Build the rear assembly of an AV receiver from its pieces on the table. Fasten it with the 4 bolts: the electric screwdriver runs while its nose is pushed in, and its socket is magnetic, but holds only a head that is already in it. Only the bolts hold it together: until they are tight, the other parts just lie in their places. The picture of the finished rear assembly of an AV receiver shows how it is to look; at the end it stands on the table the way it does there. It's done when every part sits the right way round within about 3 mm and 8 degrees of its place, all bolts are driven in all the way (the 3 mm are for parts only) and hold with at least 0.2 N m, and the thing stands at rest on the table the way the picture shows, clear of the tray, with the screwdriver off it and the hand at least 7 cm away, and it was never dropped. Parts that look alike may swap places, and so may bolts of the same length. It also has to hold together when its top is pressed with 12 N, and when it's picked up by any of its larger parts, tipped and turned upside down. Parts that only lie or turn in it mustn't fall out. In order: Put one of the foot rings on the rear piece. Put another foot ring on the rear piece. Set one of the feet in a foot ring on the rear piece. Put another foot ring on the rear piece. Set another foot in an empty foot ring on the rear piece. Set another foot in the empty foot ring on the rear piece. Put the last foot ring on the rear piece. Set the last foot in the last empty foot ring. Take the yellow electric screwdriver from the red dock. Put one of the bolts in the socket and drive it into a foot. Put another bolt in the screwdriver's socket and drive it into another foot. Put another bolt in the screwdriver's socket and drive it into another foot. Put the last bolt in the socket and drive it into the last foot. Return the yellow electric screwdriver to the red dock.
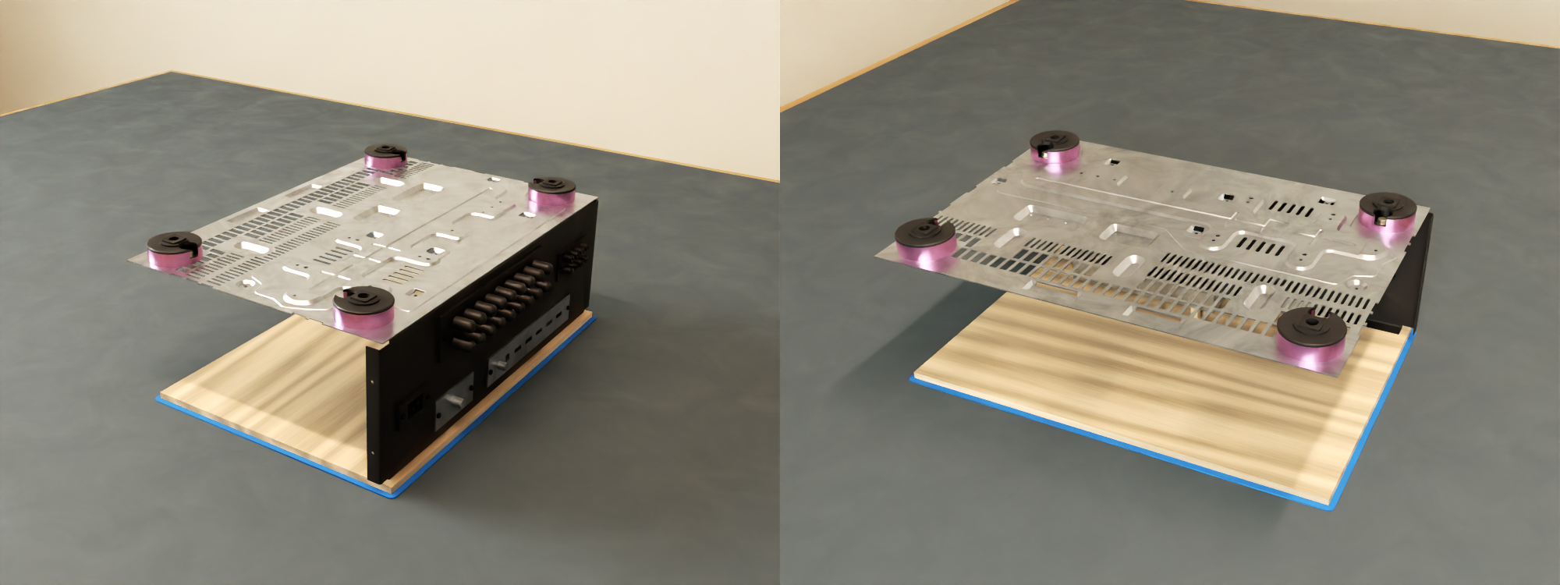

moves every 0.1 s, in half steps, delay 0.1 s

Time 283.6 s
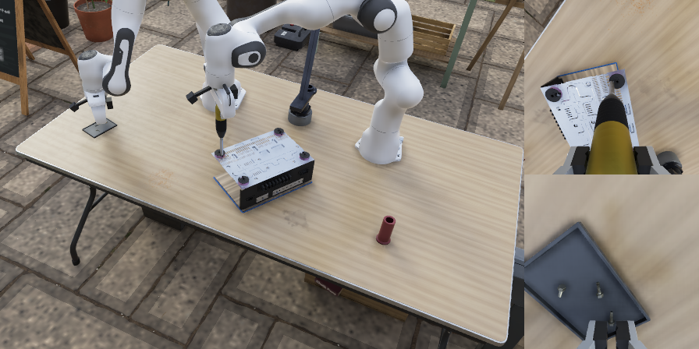C543 R351804644501600501471500596007e419664665 L477736568500600500466500594037e589656603

L501502497
hold
L500502500
hold
hold
L499502498
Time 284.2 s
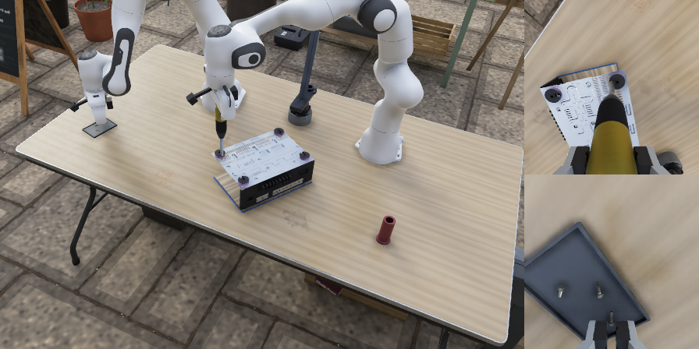C543 R351804644501600501471500596007e419664665 L477737567500600500466500594037e589656602

hold
hold
L503502501
hold
L502502504497500499500
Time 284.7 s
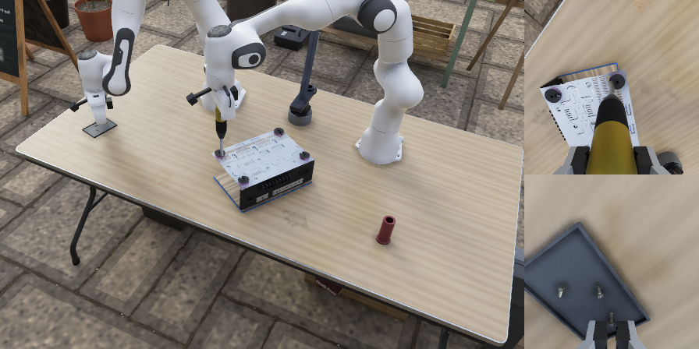C543 R351804644501600501471500596007e419664665 L477737567500600500466500594037e589656602

hold
L499502503
L498502501
L496502502
L497502499
